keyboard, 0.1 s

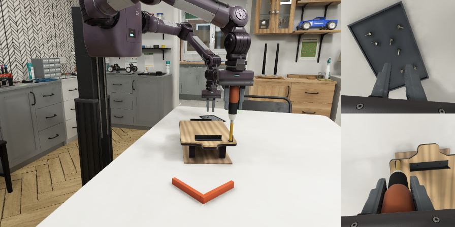R 214 181 816, 0 100 -1, -100 0 1, 35. L 239 338 1422, 0 100 0, -99 0 13, 20. Base. Camera 395, 0 25 97, 100 -1 0

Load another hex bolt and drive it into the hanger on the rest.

R> f2 x34
